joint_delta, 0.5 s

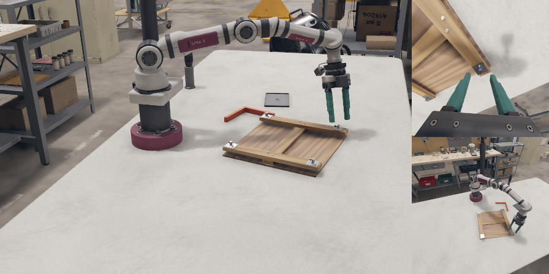R joints -22 73 34 -42 83 55, 572 159 830, 18 -23 -96, 78 62 -1, 46. Camera 624 -1317 1419, -30 86 -41, 95 31 -4

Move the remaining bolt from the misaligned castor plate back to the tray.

R503499504505494512503
